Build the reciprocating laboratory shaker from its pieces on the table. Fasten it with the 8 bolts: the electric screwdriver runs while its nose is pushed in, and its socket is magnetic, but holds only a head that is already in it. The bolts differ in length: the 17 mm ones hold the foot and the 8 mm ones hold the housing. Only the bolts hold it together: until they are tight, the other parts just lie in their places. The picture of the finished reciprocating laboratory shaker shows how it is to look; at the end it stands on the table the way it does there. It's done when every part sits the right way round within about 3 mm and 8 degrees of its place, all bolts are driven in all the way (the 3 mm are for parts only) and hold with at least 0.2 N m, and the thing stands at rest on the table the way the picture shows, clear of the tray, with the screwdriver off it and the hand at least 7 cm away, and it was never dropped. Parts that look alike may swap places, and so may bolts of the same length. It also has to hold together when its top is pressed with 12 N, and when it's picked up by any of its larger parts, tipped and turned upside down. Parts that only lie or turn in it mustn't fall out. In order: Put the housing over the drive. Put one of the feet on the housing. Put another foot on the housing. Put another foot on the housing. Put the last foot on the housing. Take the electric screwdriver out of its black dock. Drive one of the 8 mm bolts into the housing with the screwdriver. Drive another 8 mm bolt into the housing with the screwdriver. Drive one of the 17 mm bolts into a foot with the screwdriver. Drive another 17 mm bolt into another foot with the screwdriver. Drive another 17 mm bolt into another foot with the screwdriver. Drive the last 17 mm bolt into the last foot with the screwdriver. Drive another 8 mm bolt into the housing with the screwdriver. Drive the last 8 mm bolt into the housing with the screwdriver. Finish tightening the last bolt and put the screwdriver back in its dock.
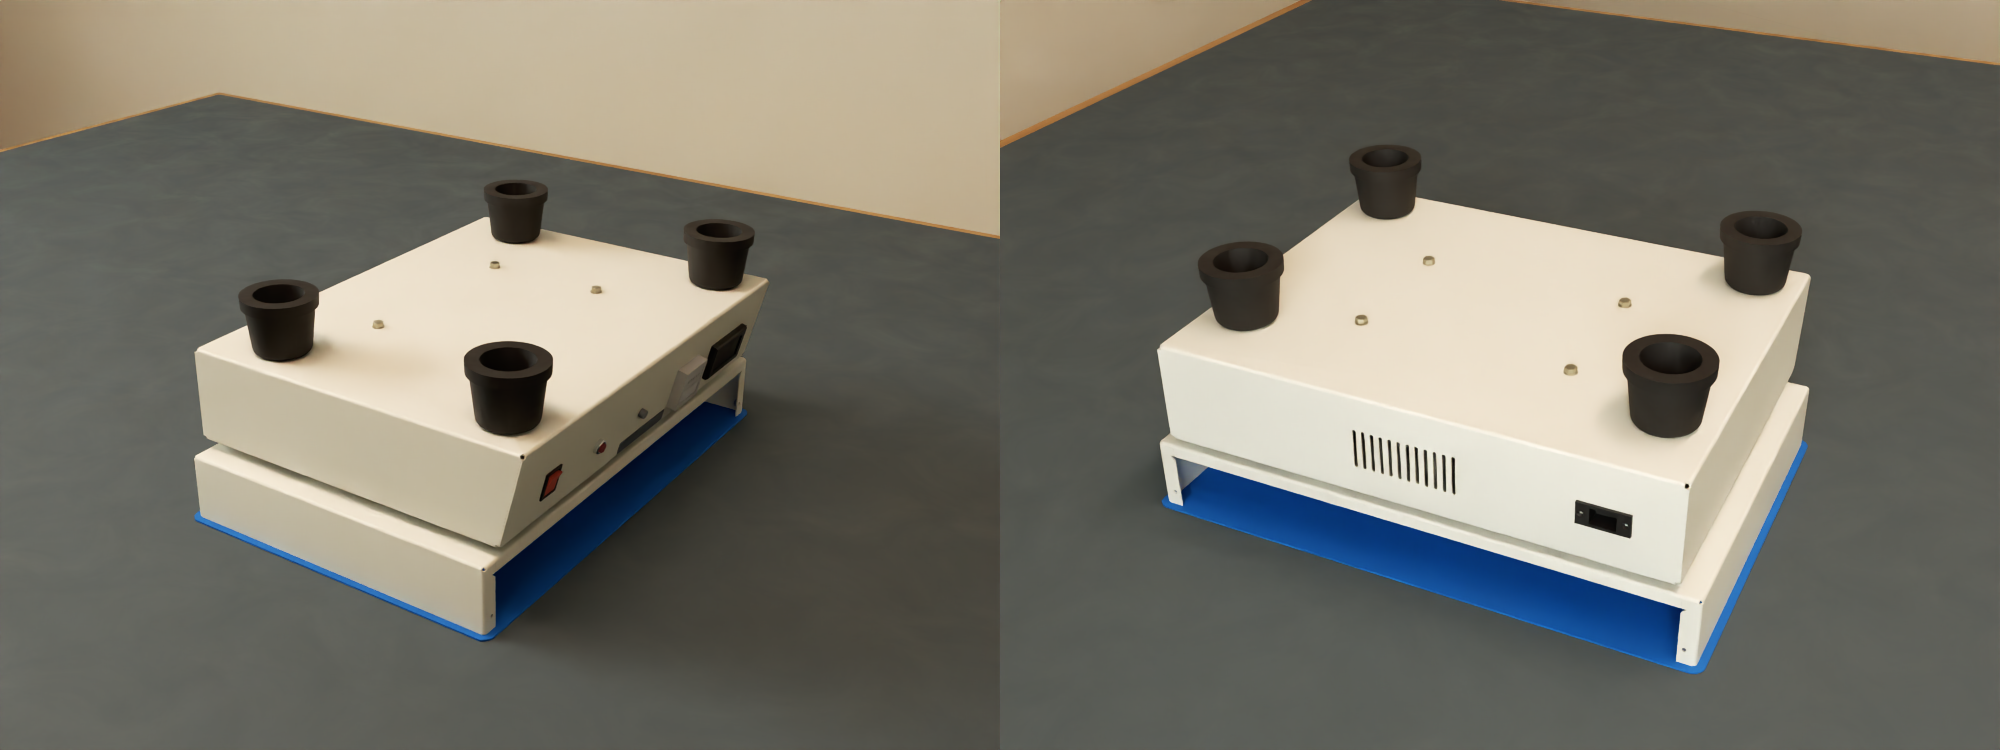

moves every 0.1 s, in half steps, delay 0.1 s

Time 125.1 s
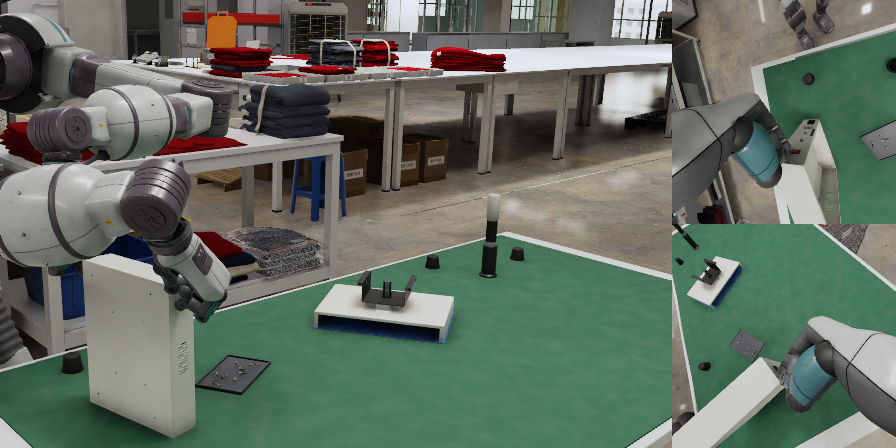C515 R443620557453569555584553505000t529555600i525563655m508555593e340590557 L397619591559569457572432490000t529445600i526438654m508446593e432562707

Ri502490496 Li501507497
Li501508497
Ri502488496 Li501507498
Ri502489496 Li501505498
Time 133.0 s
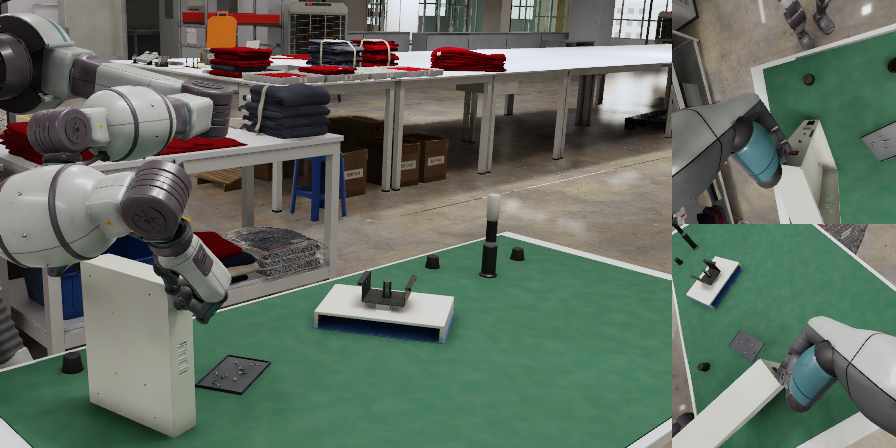C515 R443620557453569555585553505000t529555600i526560654m508555593e340590557 L396620591558569457573432489000t529445600i526441653m508446593e431562707

hold
Ri500486494
Ri502485494
hold
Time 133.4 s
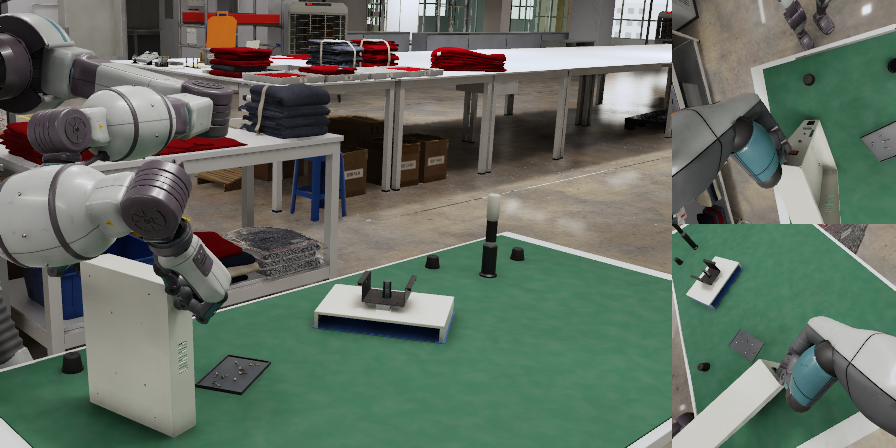C515 R443620557453569555585553505000t529555600i526559654m508555593e340589557 L396620591558569457573432489000t529445600i526441653m508446593e431562707

hold
hold
R491500508 L515500492
L516500491
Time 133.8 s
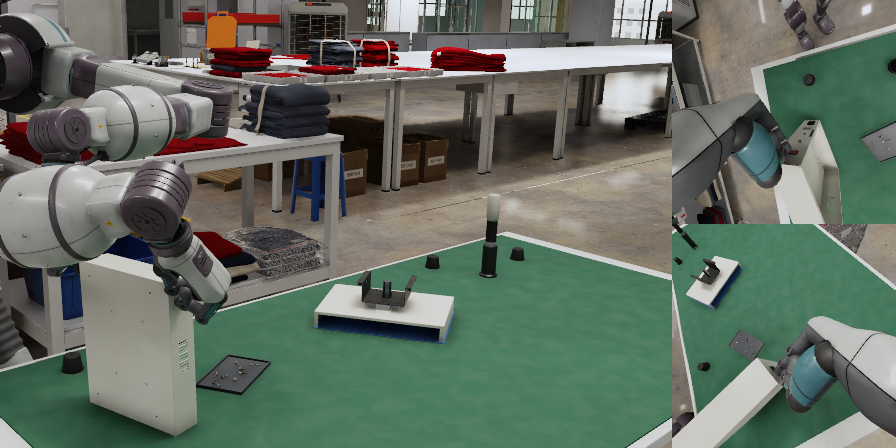C515 R443620557453569555584553505000t529554600i531559654m508555593e340590557 L396620592558569457573432489000t529445600i526441653m508446593e431562707

R489502509
hold
hold
Li503515494
hold
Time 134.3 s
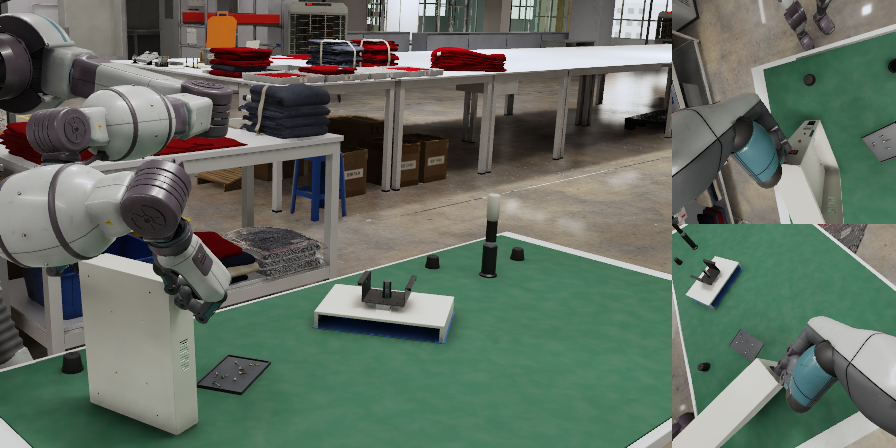C515 R443620557453569555584553504000t529554600i531559654m508555593e340590557 L396619591558569457573432489000t529445600i526440654m508446593e431562707

L517500493i502514494
hold
Ri497486494
hold
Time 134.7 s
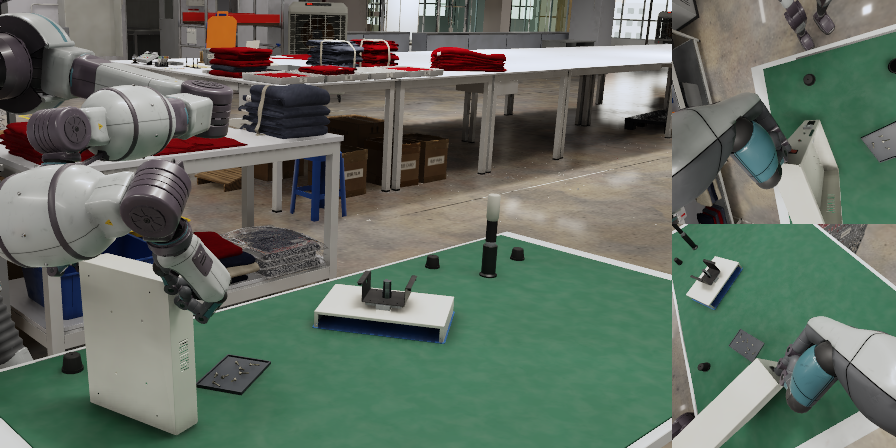C515 R443620557453569555584553504000t529554600i531559654m508555593e340590557 L396619591558569457573432490000t529446600i526441653m508446593e431562707

hold
hold
Ri502487494 Li502513495
hold
Li502512495
